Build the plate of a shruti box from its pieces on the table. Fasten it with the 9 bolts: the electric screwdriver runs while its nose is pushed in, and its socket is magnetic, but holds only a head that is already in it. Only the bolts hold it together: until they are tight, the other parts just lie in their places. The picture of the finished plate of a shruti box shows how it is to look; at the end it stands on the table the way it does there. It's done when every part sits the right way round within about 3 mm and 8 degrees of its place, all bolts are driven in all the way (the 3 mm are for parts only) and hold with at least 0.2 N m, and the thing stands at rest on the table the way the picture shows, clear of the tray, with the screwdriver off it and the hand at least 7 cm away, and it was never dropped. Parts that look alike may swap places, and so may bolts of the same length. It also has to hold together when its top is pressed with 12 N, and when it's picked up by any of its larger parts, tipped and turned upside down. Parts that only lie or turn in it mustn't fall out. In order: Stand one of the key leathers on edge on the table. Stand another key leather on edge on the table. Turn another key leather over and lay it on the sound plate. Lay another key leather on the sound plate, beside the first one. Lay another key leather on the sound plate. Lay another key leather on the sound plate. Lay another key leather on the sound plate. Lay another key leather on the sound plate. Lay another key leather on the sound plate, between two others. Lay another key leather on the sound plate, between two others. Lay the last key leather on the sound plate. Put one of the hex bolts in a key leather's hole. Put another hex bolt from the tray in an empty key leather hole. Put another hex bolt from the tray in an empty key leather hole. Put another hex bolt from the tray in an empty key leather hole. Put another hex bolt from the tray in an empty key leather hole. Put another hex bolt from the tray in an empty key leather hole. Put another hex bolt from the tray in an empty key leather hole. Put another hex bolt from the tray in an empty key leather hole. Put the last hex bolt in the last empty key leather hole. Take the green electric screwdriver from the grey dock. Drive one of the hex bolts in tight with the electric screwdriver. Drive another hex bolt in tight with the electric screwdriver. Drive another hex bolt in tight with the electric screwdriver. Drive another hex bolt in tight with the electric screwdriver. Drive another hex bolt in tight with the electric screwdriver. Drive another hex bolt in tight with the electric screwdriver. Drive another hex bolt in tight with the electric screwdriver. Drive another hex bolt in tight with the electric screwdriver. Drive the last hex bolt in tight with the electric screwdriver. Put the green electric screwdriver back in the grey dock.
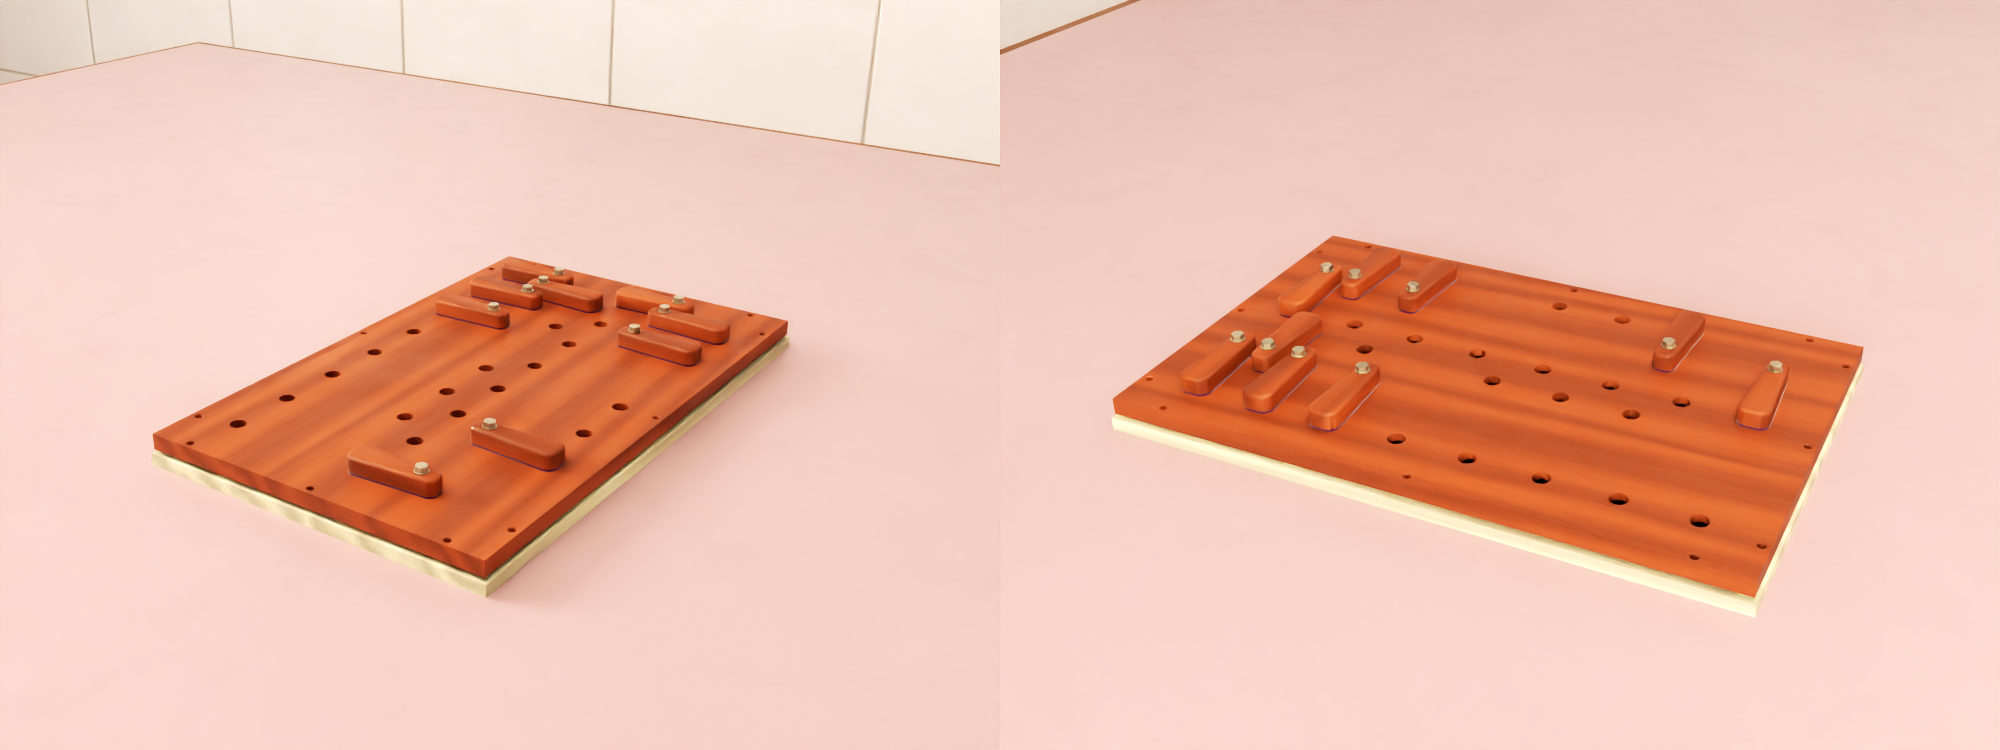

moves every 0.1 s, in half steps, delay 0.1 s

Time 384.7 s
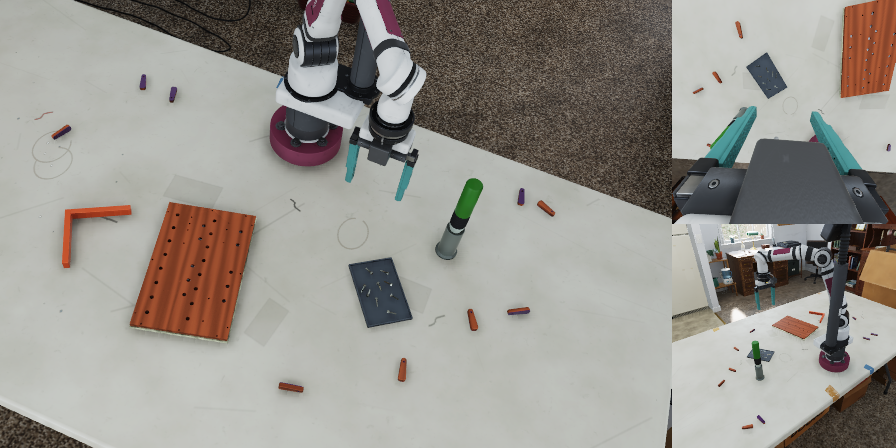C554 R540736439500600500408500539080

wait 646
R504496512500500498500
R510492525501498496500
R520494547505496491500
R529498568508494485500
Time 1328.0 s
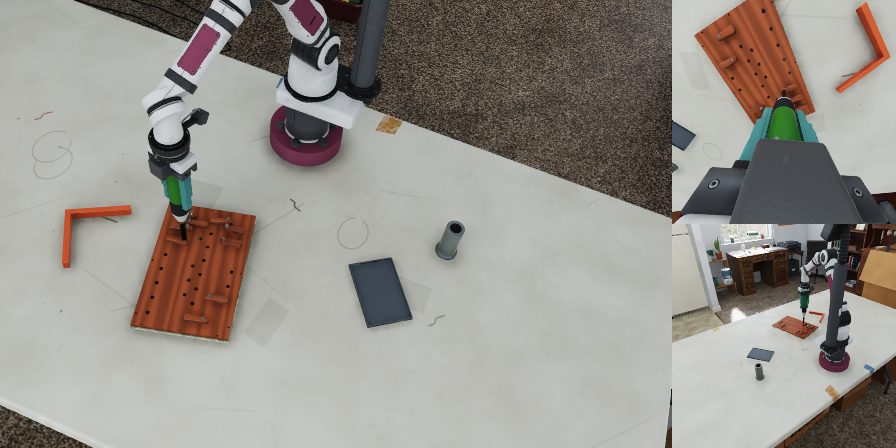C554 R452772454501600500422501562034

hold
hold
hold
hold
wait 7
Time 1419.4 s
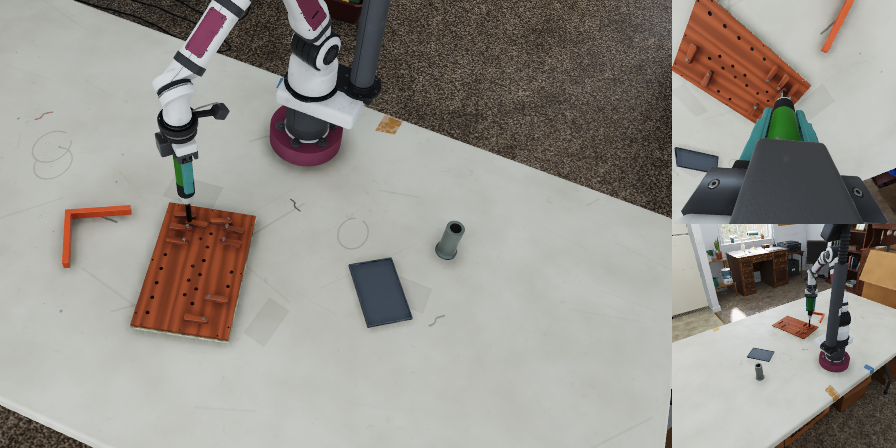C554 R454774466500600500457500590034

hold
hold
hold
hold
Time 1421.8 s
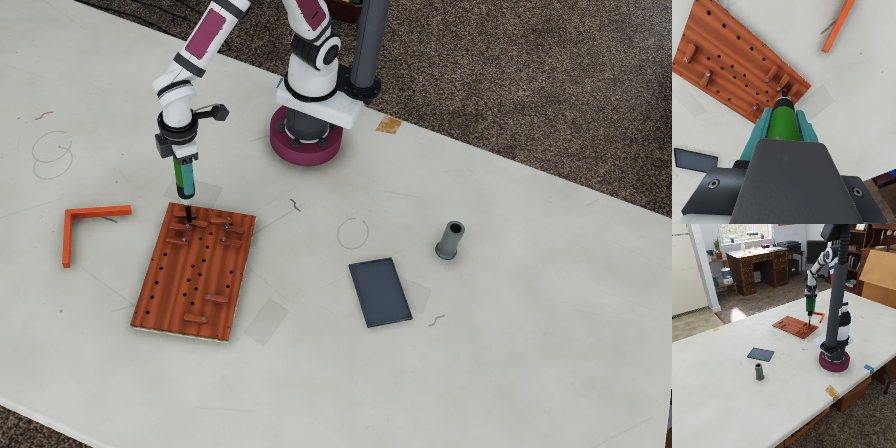C554 R454775466500600500457500590034

hold
hold
hold
R500506500
hold
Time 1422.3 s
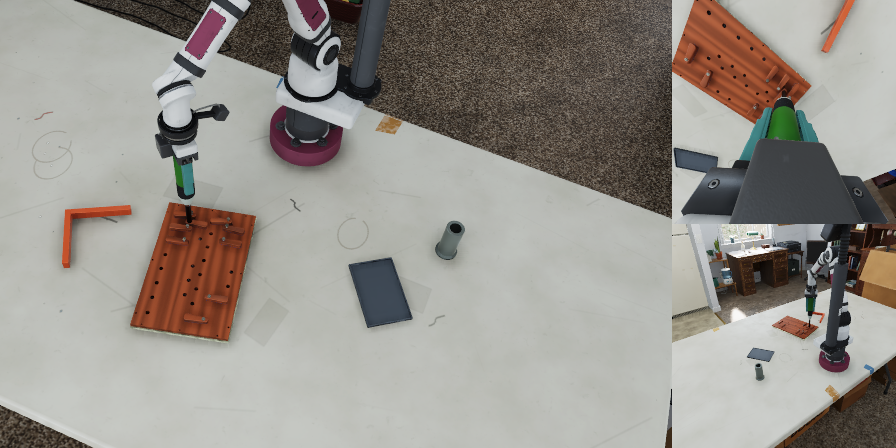C554 R454775466500600500457500590034

hold
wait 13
R500502500
R500496500
R502494500502500502500
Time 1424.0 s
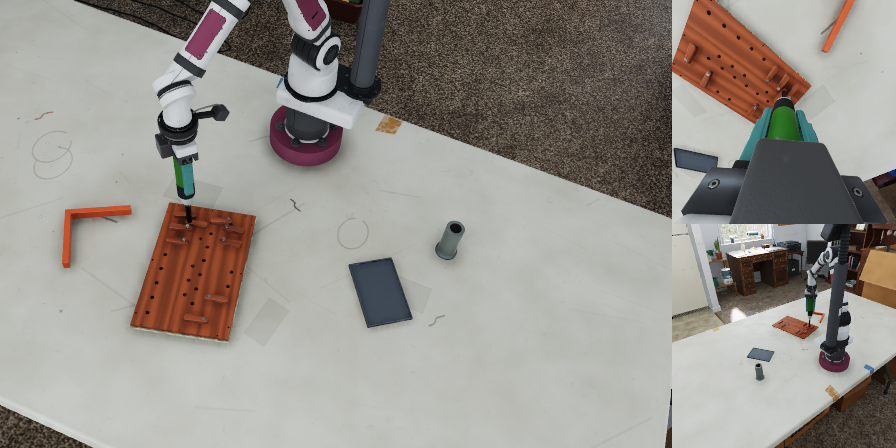C554 R454775466500600500457500590034

R505496495505500505500
R507498493507500507500
R511498490510500509500
R513500490510500511500
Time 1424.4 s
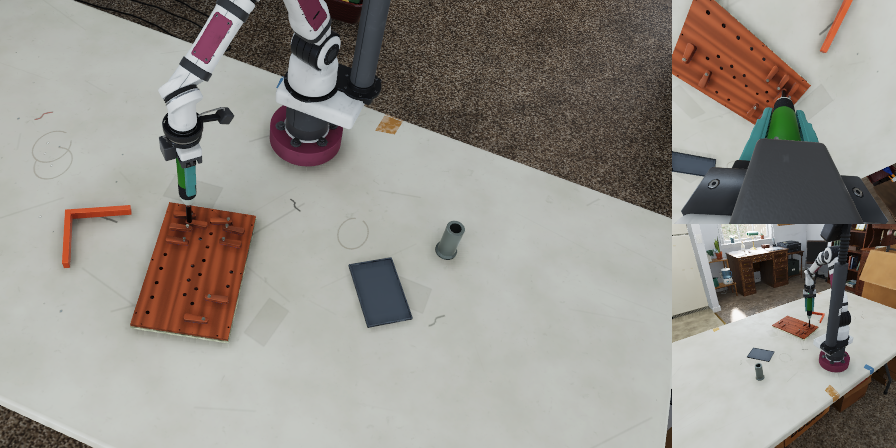C554 R455774465497600504457496590034

R514500488510500513500
R514500488510500513500
R516502485512500512500
R518502485512500512500
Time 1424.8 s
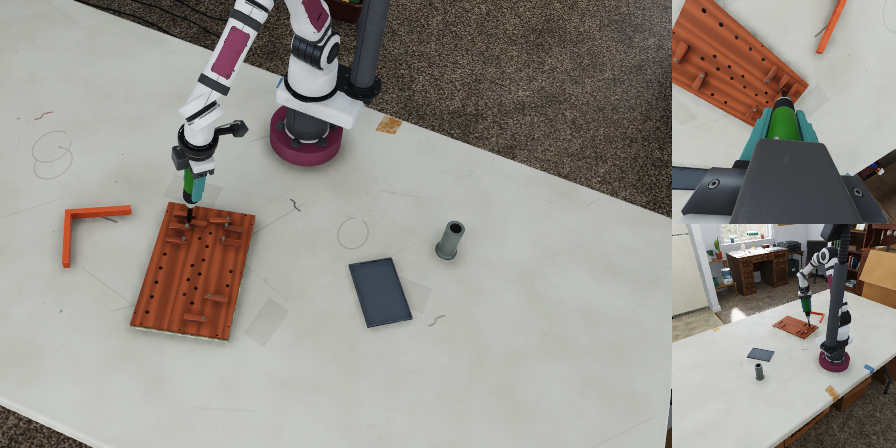C554 R458775463488599512458484590034

R518502485510500513500
R516502487510498511500
R514500488508500509500
R512498488507500507500
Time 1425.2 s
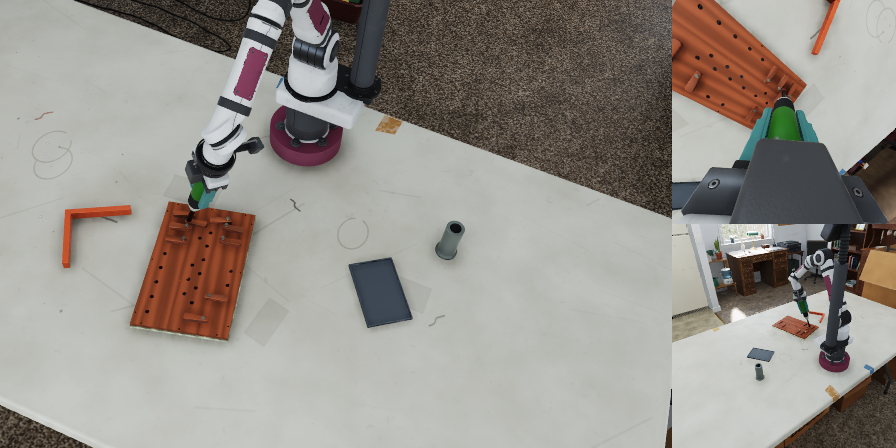C554 R462775460477595522461470587034

R510498488505500507500
R509494490503498506500
R507488493
R507480493500500502500
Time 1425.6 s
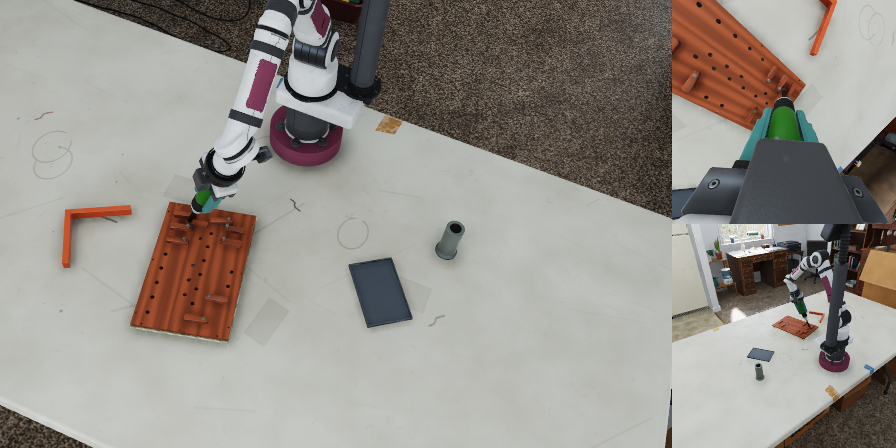C554 R463775458472593526462465586034

R507478495
R509474492
R509472492
R507476493
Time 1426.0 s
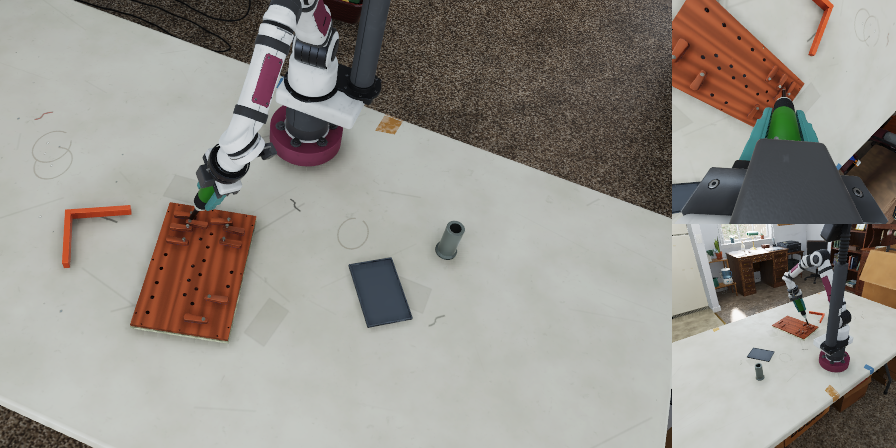C554 R465770456472592526462465586034

R503482495
R501488496
R502492498
hold
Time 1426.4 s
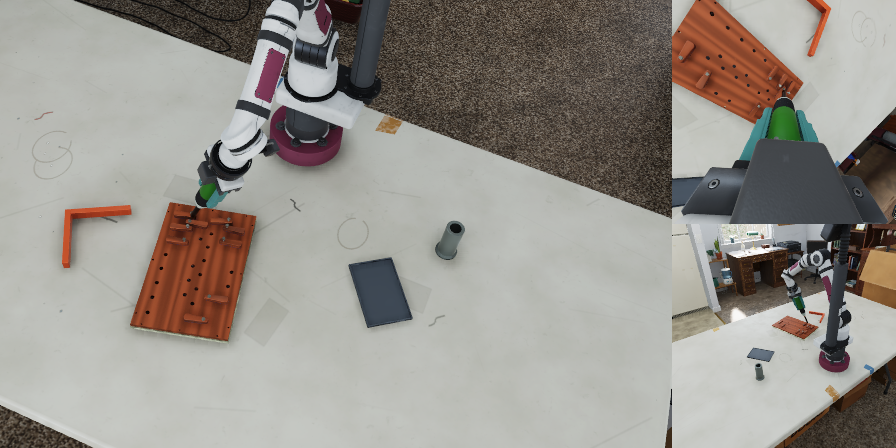C554 R466767456472592526463465586034

hold
hold
R500498500502500502500
hold
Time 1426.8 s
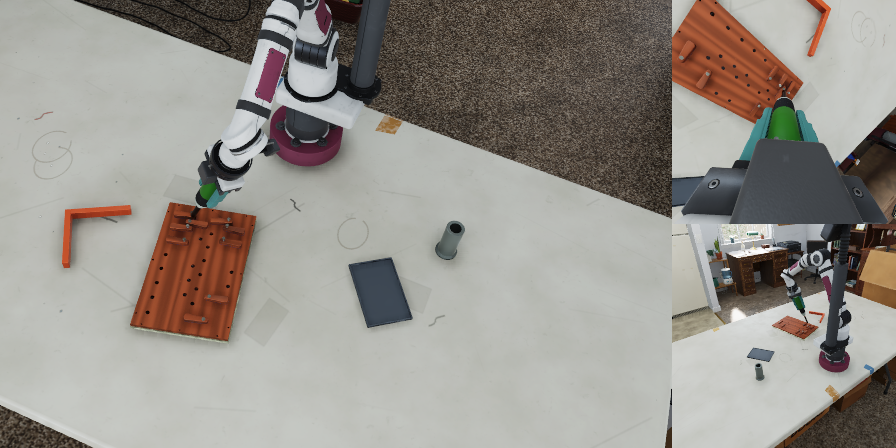C554 R466767456472592526462465586034

hold
hold
hold
hold
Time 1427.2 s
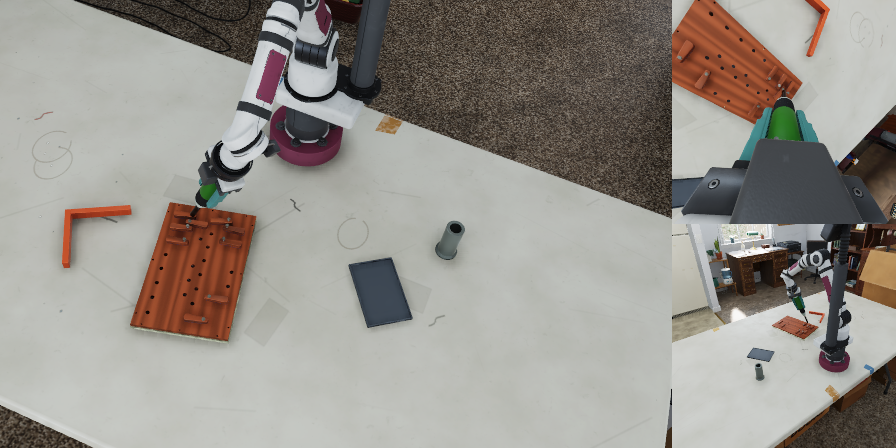C554 R466767456471592527463464585034

hold
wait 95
R497490505497498496500
R488484512492496491500
R472486529484492478500
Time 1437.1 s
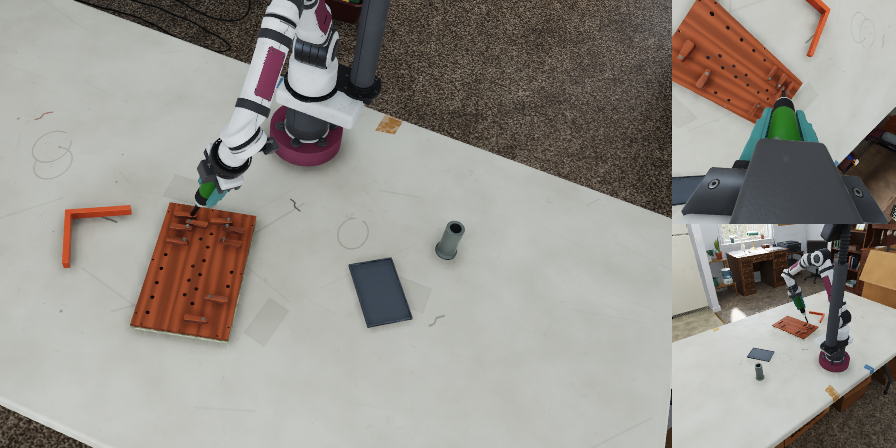C554 R466766456473593525461466586034

R460492543479488469500
R455496550476488467500
R459502547477488473500
R469506535483490481500
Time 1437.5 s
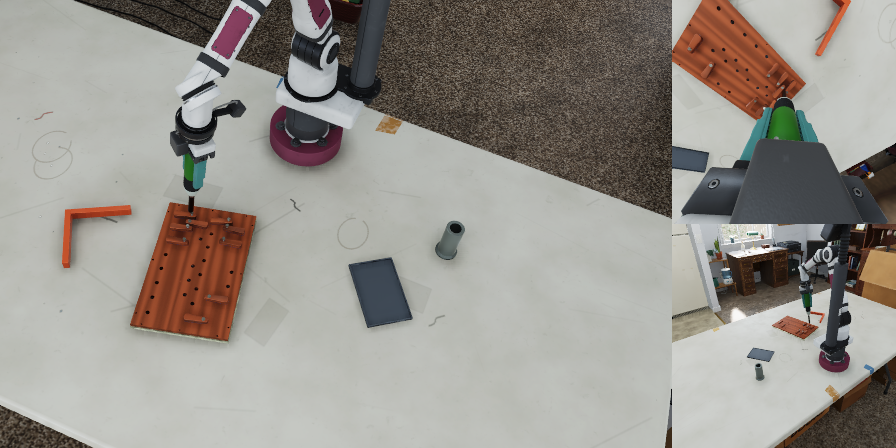C554 R458766465493599508449490586034

R481508521490494489500
R491506510
R498502502
R500498500500500500500
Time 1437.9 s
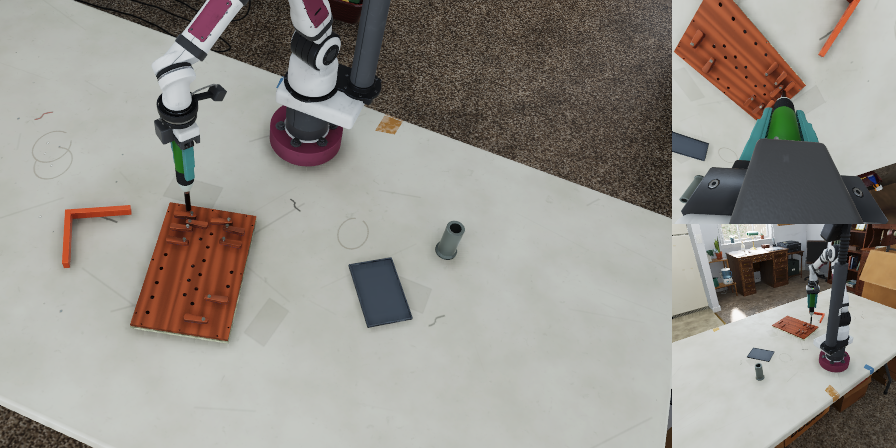C554 R454767469500600501446499584034

hold
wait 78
R502500502
R503504504
R503506504
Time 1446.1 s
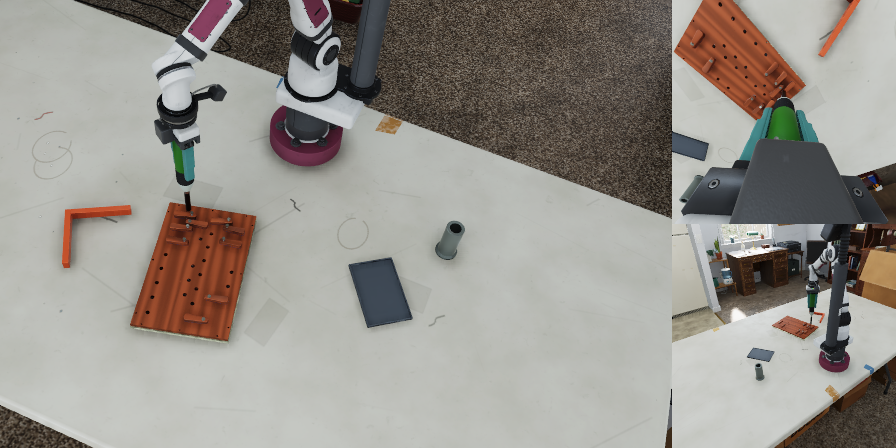C554 R454767469500600501446499584034

R505508505
R505508507
R505506505
R500506502
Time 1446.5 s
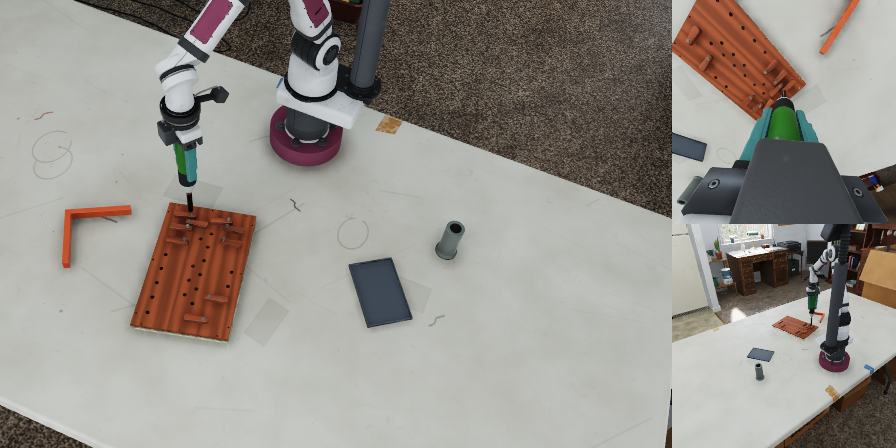C554 R455770470500600500446499584034

R500508500
R500506500
R500504500
R500502500
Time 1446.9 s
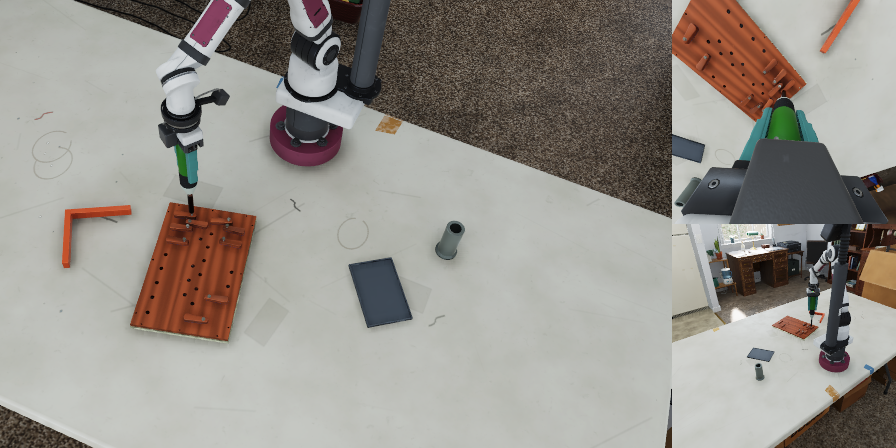C554 R455771470500600501446499584034

R500502500
R500502500
R500502500
R500500500
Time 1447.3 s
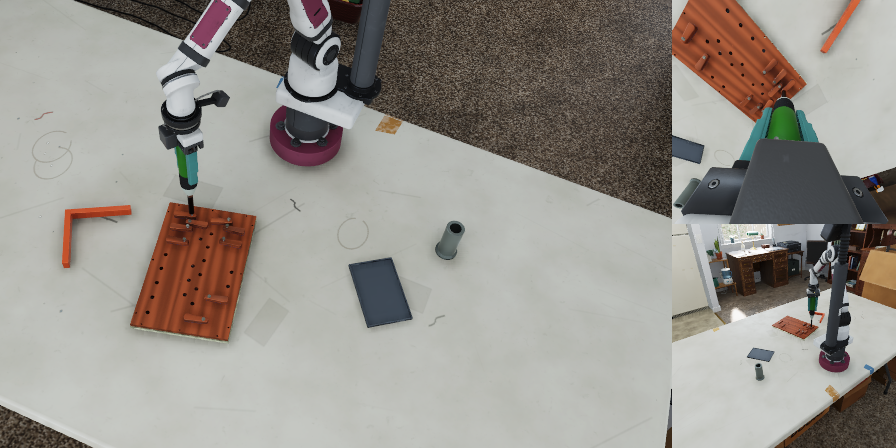C554 R455772470500600501446499584034

R500500500
hold
R500502500
hold
R500504500
hold
R500504500
hold
R500504500
hold
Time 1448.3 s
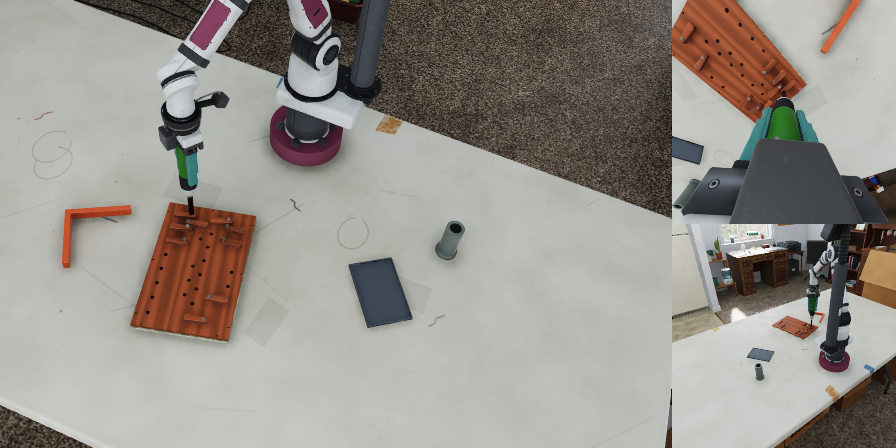C554 R455773470500600501446499584034

R500506500
hold
hold
hold
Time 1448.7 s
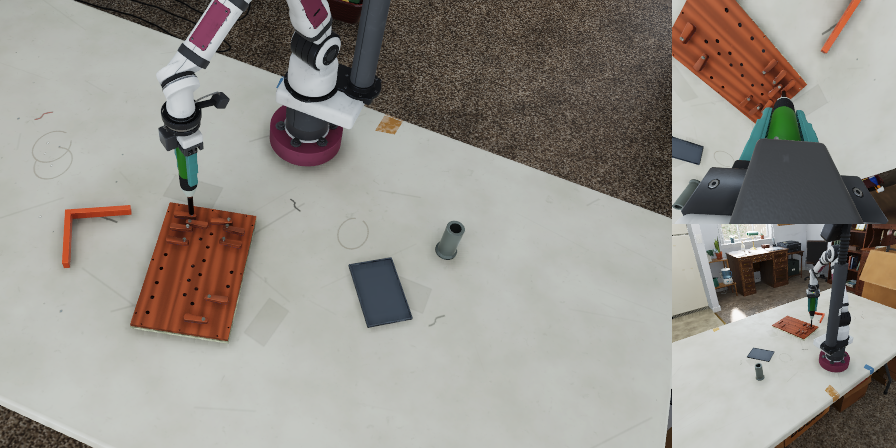C554 R455773470500600501446499584034

R500506500
hold
hold
hold
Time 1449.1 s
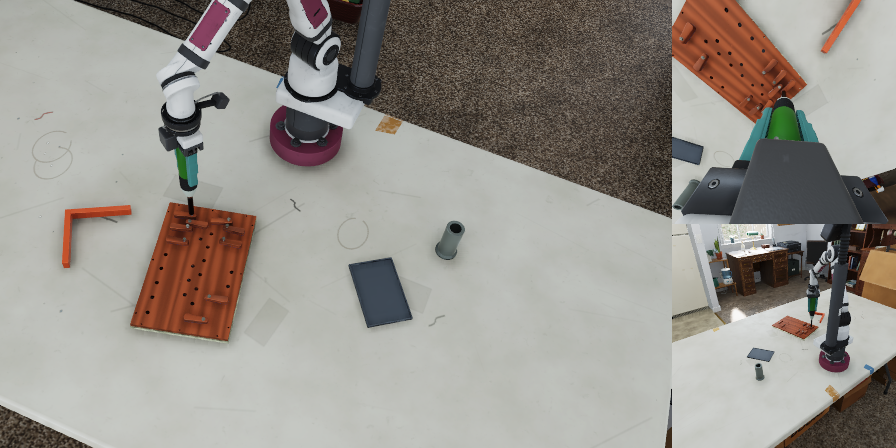C554 R455774470500600501446499584034

hold
hold
hold
hold
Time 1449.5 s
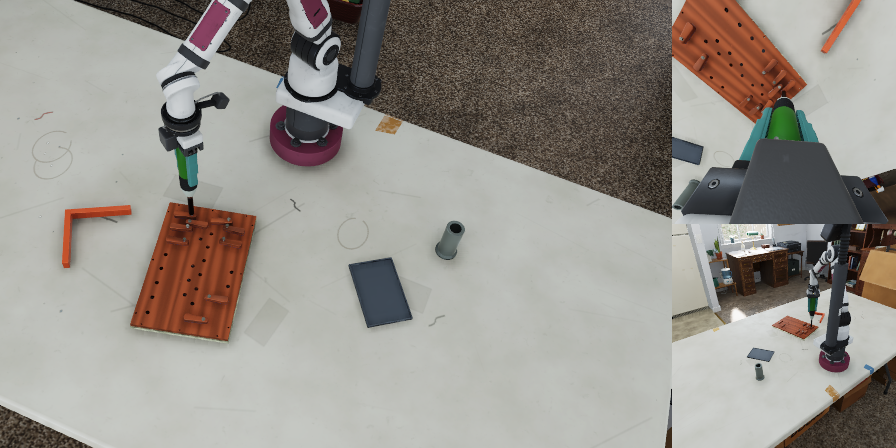C554 R455774470500600501446499584034

hold
hold
hold
hold
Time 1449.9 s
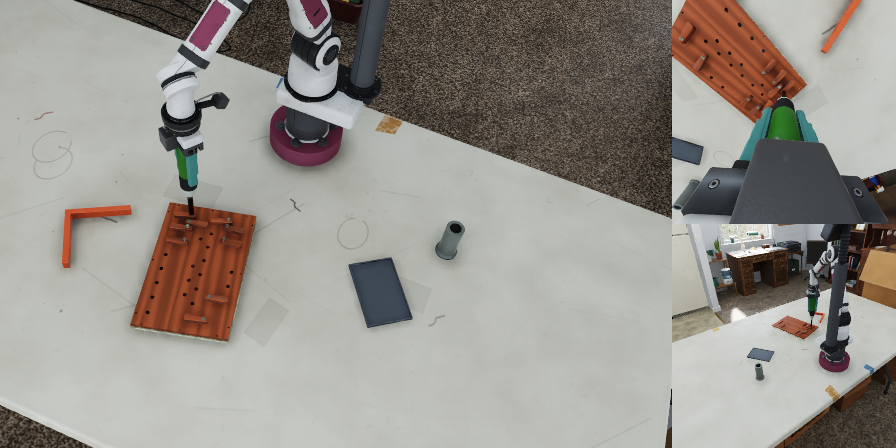C554 R455774470500600501446499584034

hold
hold
hold
hold
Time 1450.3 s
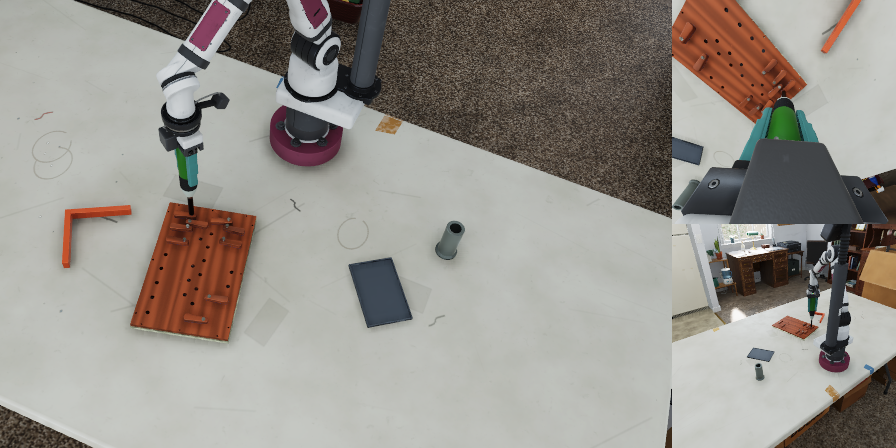C554 R455774470500600501446499584034

hold
hold
hold
hold
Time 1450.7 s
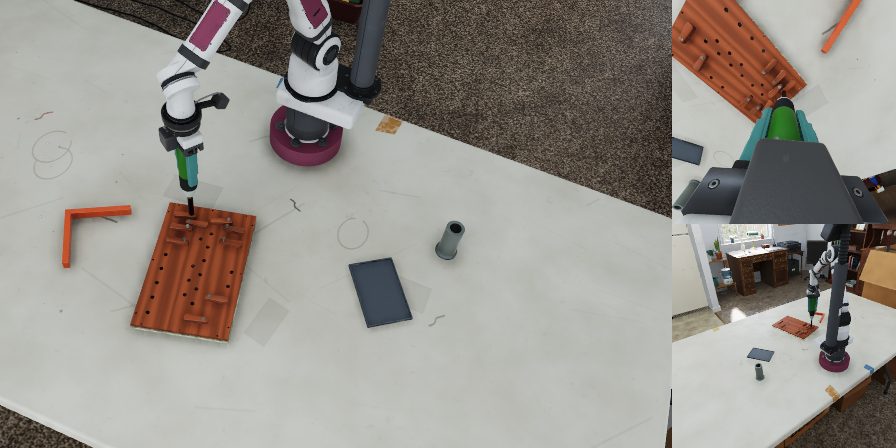C554 R455774470500600501446499584034

hold
hold
hold
hold
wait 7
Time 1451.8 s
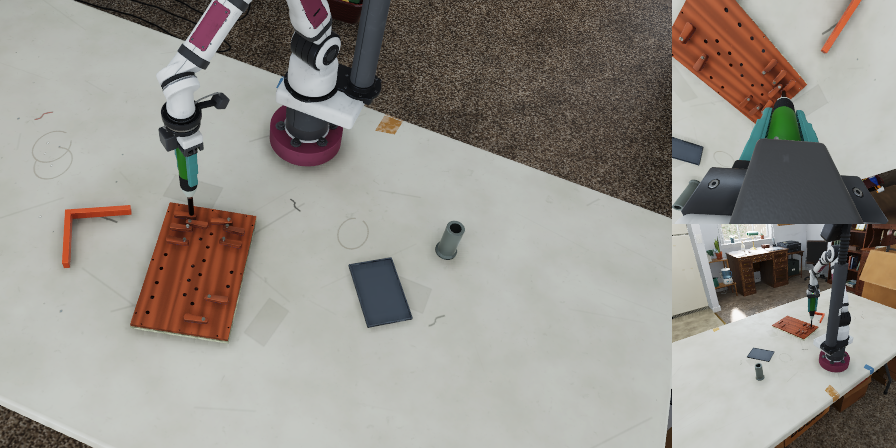C554 R455774470500600501446499584034

hold
hold
hold
hold
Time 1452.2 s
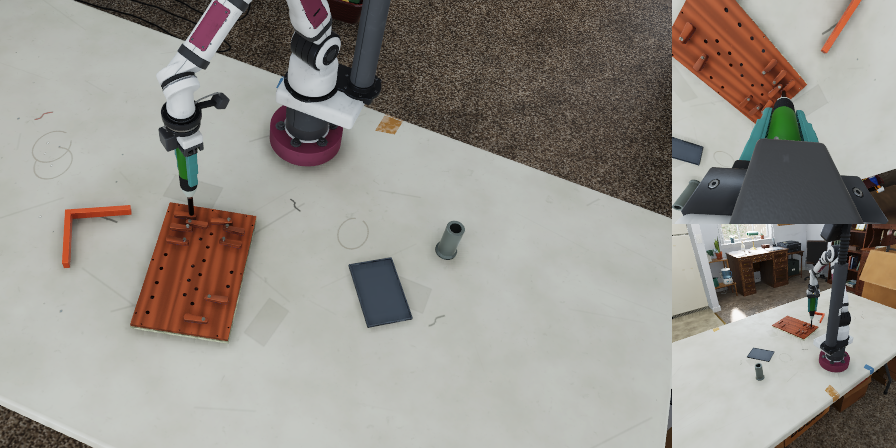C554 R455774470500600501446499584034

hold
hold
hold
hold
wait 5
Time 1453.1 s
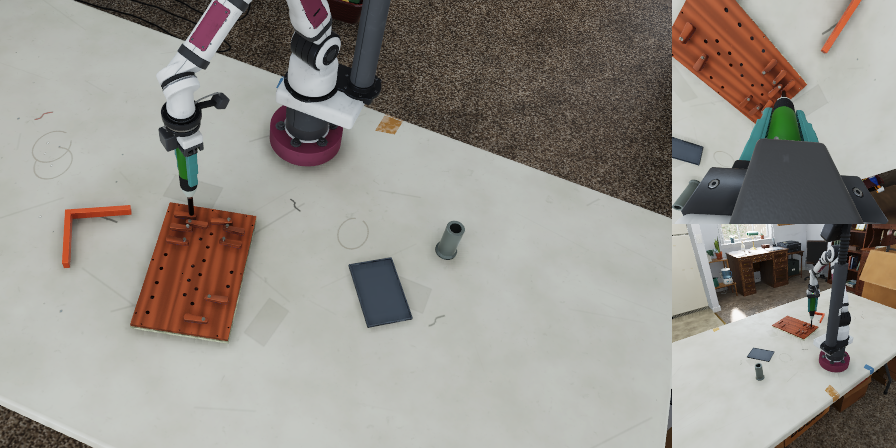C554 R455774470500600501446499584034

hold
hold
hold
hold
hold
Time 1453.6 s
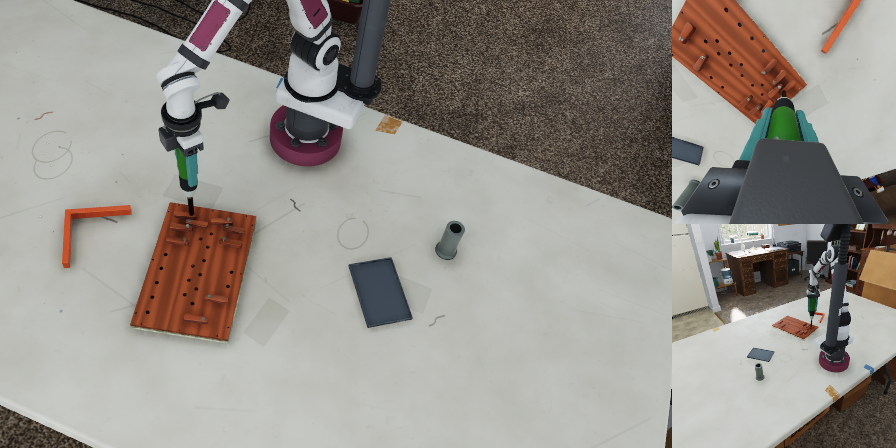C554 R455774470500600501446499584034

hold
hold
hold
hold
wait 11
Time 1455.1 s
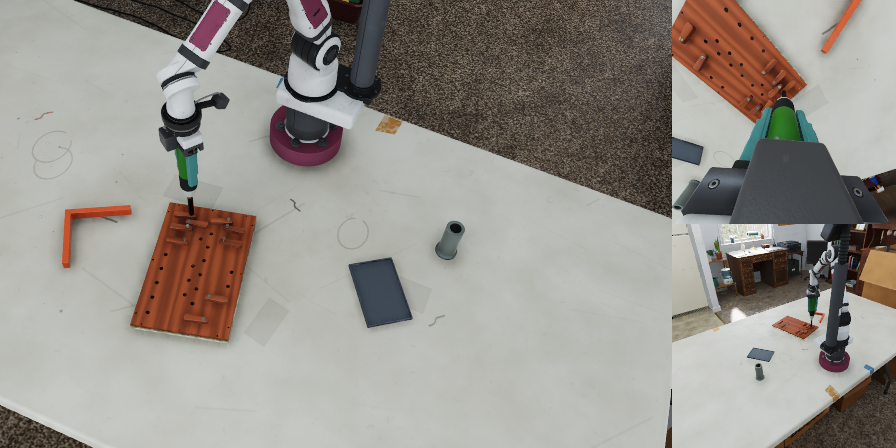C554 R455774470500600501446499584034

hold
hold
hold
hold
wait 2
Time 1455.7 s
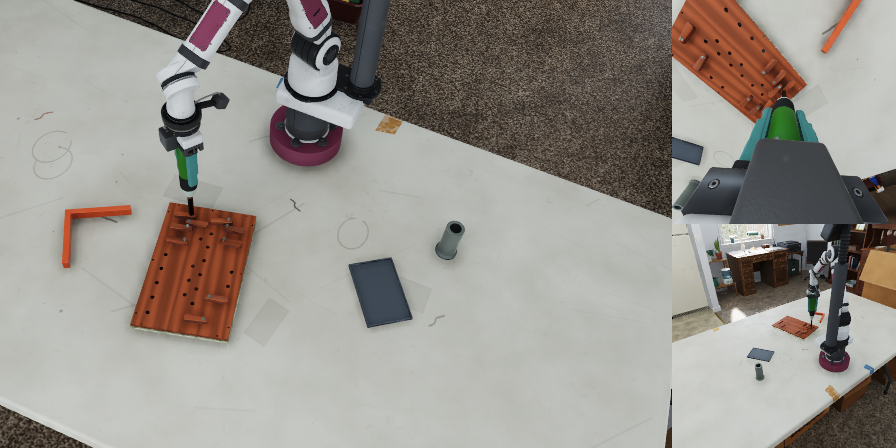C554 R455774470500600501446499584034

hold
hold
hold
hold
hold
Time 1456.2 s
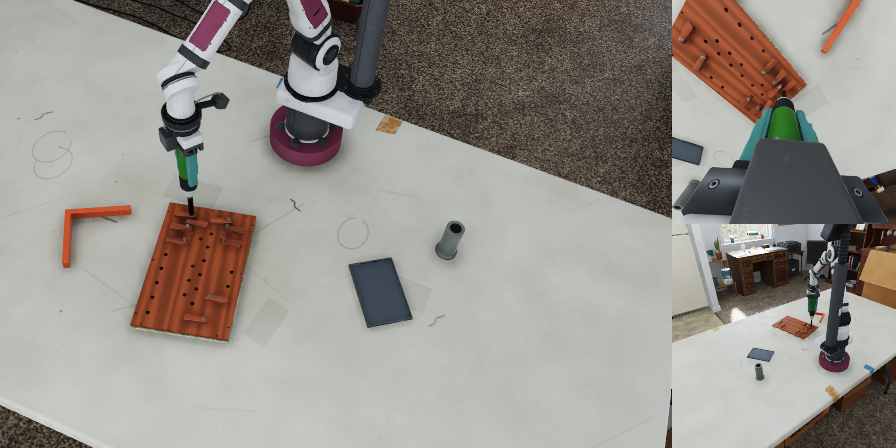C554 R455774470500600501446499584034

hold
hold
hold
hold
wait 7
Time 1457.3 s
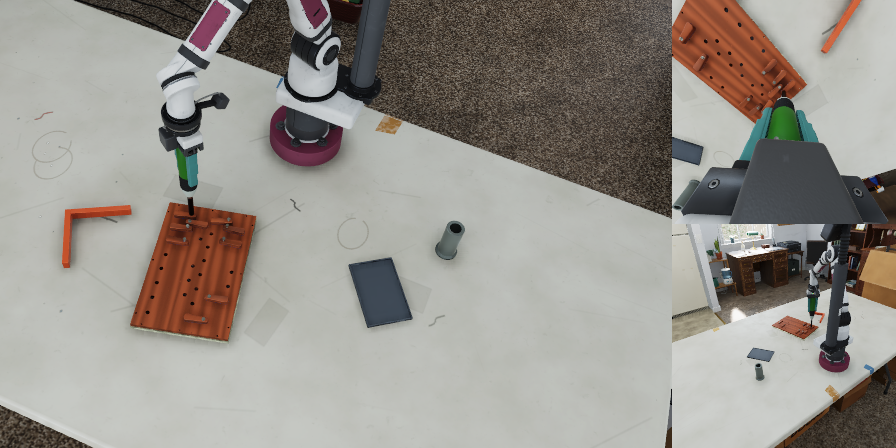C554 R455774470500600501446499584034

hold
hold
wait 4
R500504500
hold
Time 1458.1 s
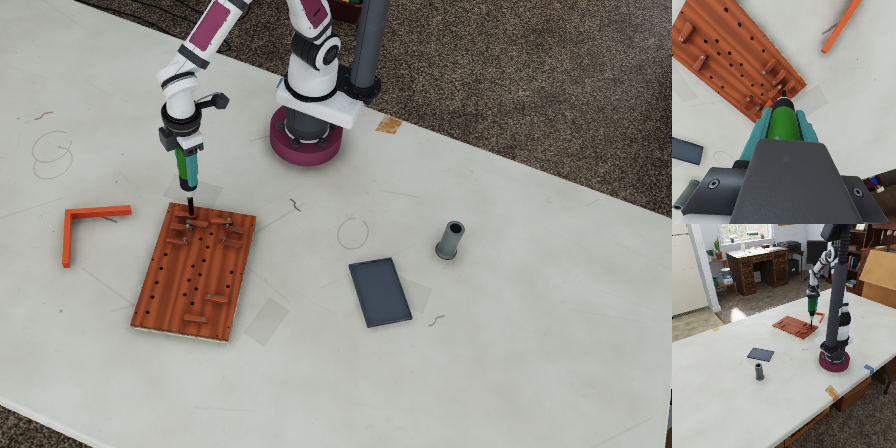C554 R455774470500600501446499584034

hold
R500506500
hold
hold
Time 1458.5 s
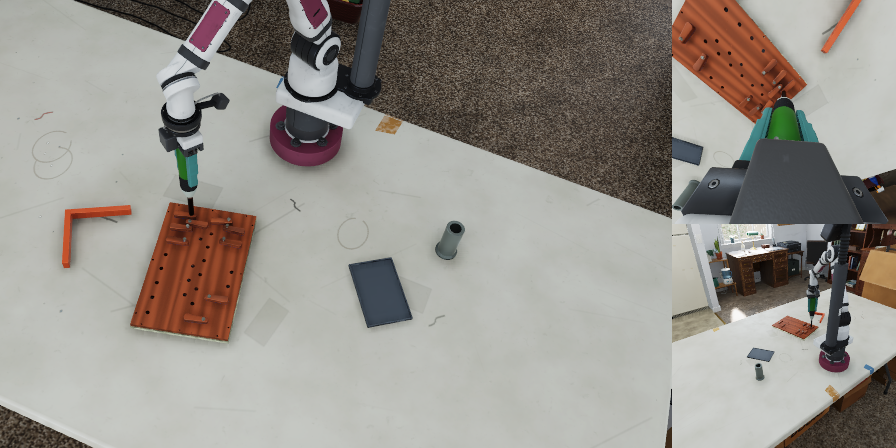C554 R455774470500600501446499584034

hold
hold
hold
hold
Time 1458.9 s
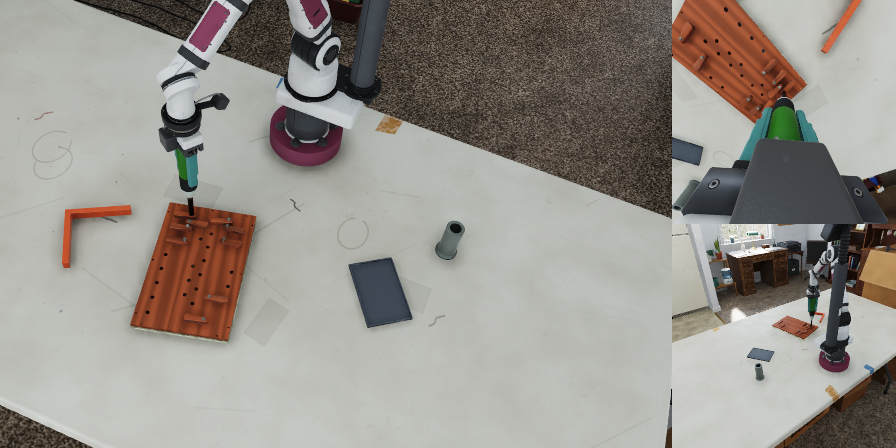C554 R455774470500600501446499584034

R500506500
hold
hold
hold
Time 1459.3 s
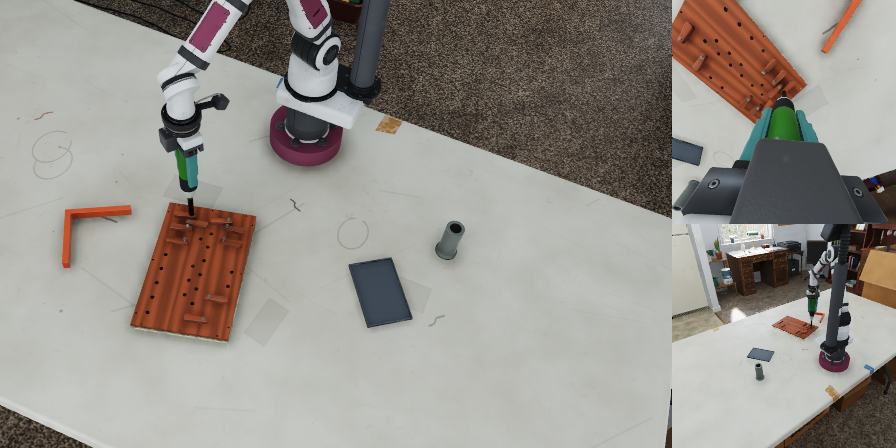C554 R455774470500600501446499584034

hold
hold
R500506500
hold
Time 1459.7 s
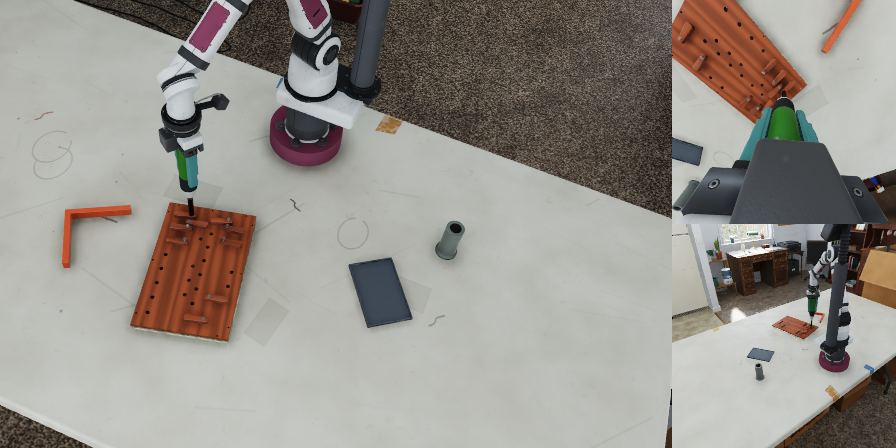C554 R455774470500600501446499584034

hold
hold
hold
R500506500
